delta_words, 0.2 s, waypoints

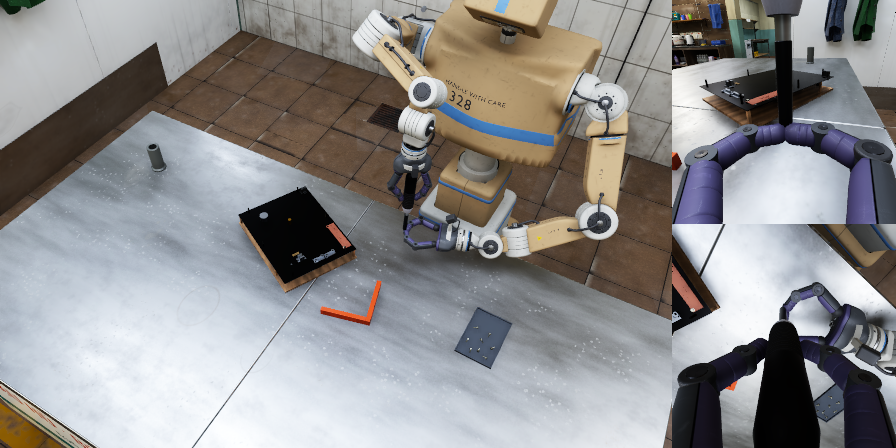R 186 1056 1025, 2 100 -2, 100 -1 8, 22, tips 0 -20 145, 0 19 146. L 182 1191 1023, -97 3 24, 24 0 97, 0, tips 0 8 130, 0 -5 131. Base. Camera 1270, 0 75 66, 100 0 0

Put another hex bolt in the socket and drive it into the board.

R up 1 tipaway 0 close 15t500529486i500460476 L right 0 open 3t500504500i500496500 B500500500
